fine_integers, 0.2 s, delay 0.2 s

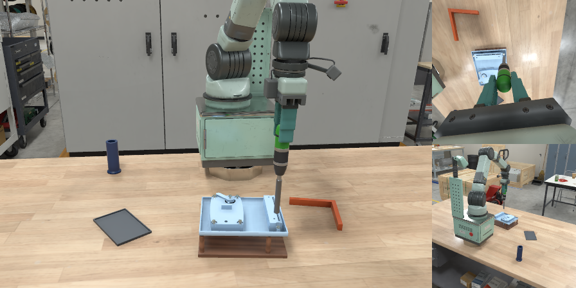R 496 16 306, -1 -2 -100, 100 0 -1, 31. Camera 1257 -218 573, -93 11 -35, 11 99 1
49629,1560,30559,22127,22211,-296,3114

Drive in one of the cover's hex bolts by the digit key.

48370,-4206,29478,22126,22211,-296,38
